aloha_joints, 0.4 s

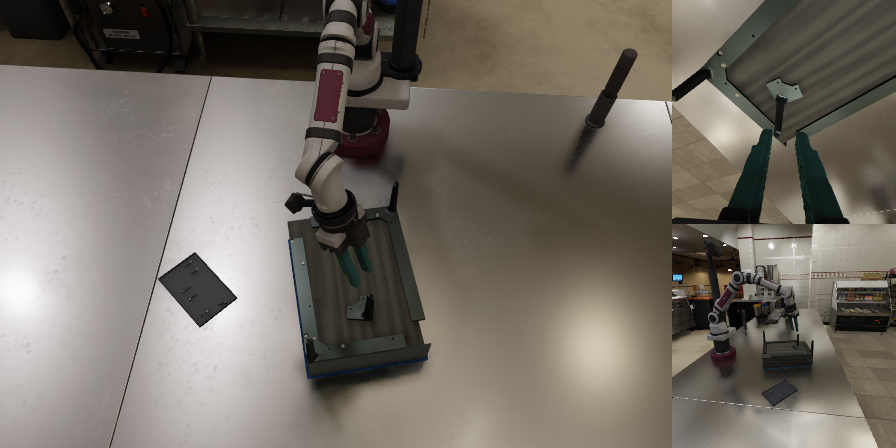R joints 4 35 78 0 71 -92, 504 37 212, 16 28 -95, -87 50 0, 24. Camera 981 36 1108, -54 -5 -84, -8 100 0
[0.067, 0.605, 1.354, -0.005, 1.242, -1.607, 0.30]

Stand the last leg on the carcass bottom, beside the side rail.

[0.051, 0.550, 1.473, 0.047, 1.072, -1.334, 0.30]
